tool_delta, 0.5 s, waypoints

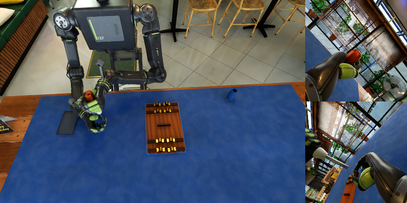R -245 700 313, 100 -7 -3, -3 0 -100, 0, tips 18 39 106, 20 51 108, 7 45 64, -10 43 57, -22 41 52. L -301 500 289, -76 -9 -65, -65 16 74, 0, tips 35 -64 102, 20 -38 68, 5 -36 68, -9 -32 63, -22 -31 61. Base. Camera 824, -2 85 53, 100 2 0

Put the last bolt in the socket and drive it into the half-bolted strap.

R500500500t500504498i501497498m500500500r500500500l501500501 L493501499500500500500t500498499i501489492m500489492r499489490l500490485 B500500500
